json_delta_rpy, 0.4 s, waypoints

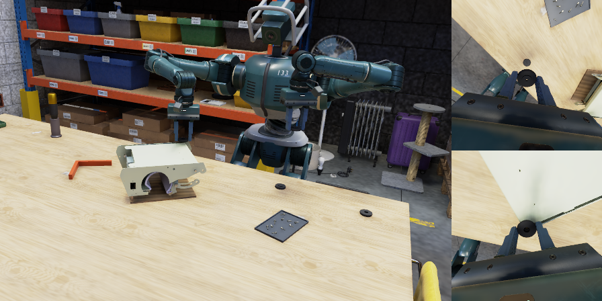R 463 -190 145, 0 0 -100, 49 -87 0, 38. L 409 200 243, -1 0 -100, 61 -79 -1, 38. Base. Camera 1584 458 579, -86 -37 -35, -41 91 6

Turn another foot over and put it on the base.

{"right": {"position": {"x": 2.3, "y": 1.7, "z": -6.7}, "grip": 0.00}, "left": {"rotation": {"roll": -0.3, "pitch": 0.0, "yaw": -0.3}, "grip": 0.26}, "base": {"forward": 0.0, "left": 0.2, "turn_left": 0.0}}
